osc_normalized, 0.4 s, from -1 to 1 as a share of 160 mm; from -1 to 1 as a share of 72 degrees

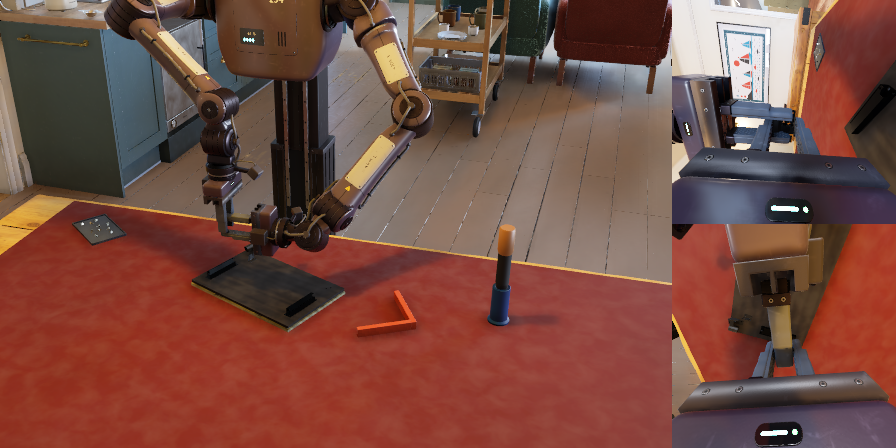R 436 5 157, 0 0 -100, 100 0 0, 24. L 436 7 154, 1 -100 -1, 0 1 -100, 31. Base. Camera 1922 746 1007, -85 -27 -46, -30 95 -1

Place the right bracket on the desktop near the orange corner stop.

[-0.001, -0.002, 0.003, 0.000, 0.000, 0.000, 0.31, 0.002, 0.001, -0.005, -0.003, 0.002, -0.001, 1.00, 0.000, 0.000, 0.000]
